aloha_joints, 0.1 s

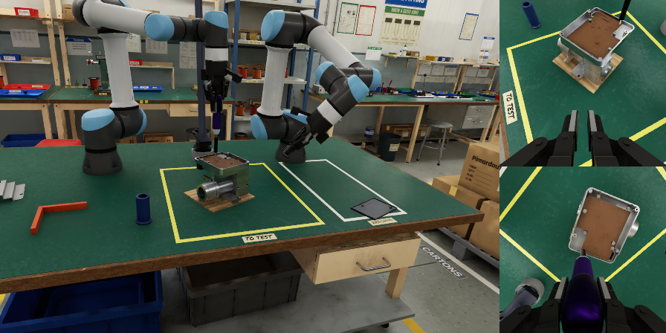R joints 43 -6 102 97 89 -2, 298 -12 311, 2 3 -100, 71 -71 -1, 34. L joints -5 6 107 91 56 53, 502 189 208, -27 -58 -77, -91 42 -1, 11. Camera 1445 -292 544, -88 32 -36, 32 95 7
[-0.089, 0.104, 1.873, 1.583, 0.976, 0.924, 0.13, 0.748, -0.109, 1.776, 1.699, 1.557, -0.035, 0.39]

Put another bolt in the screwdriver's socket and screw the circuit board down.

[-0.089, 0.104, 1.873, 1.583, 0.976, 0.924, 0.13, 0.749, -0.106, 1.775, 1.700, 1.557, -0.034, 0.28]
